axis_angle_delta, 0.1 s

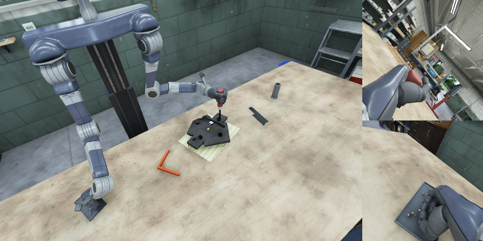R 388 -376 -2, 14 -26 -96, -85 -53 2, 0, tips 18 39 105, 20 52 107, 6 44 67, -10 41 59, -21 40 54. L 381 417 260, 81 -58 8, -56 -82 -14, 0, tips 37 -64 104, 19 -34 73, 6 -33 73, -9 -29 69, -20 -28 67. Base. Camera 941 -76 829, -67 30 -68, 50 86 -12

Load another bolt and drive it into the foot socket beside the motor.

right position: -0.1 0.1 0.4; rotation: -0.15 0.98 0.15 0.2; thumb: 0.0 0.4 -0.1; index: 0.0 -0.3 -0.2; middle: 0.0 0.0 -0.3; ring: 0.0 0.0 -0.2; little: 0.0 0.1 -0.1
left position: 0.0 0.0 -0.5; rotation: -0.84 -0.54 -0.03 1.3; gripper: 0.1; thumb: -0.2 -1.0 -0.7; index: 0.1 -0.9 -1.9; middle: 0.0 -1.0 -1.9; ring: -0.2 -1.3 -2.0; little: -0.2 -1.1 -2.1
base: 0.0 0.0 0.0
